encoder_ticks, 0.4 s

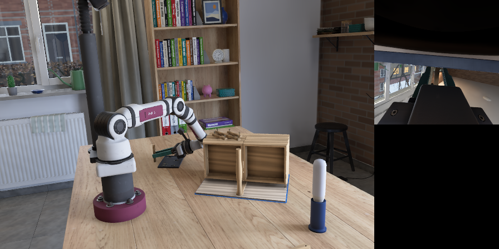R joints -37 83 59 26 113 -2, 197 415 36, -84 48 -26, -50 -87 0, 30. Camera -18 -1036 523, 24 94 -23, 96 -26 -6
1631,2988,2716,2339,3329,2026,30

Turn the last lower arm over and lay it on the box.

1633,2981,2729,2340,3325,2022,0
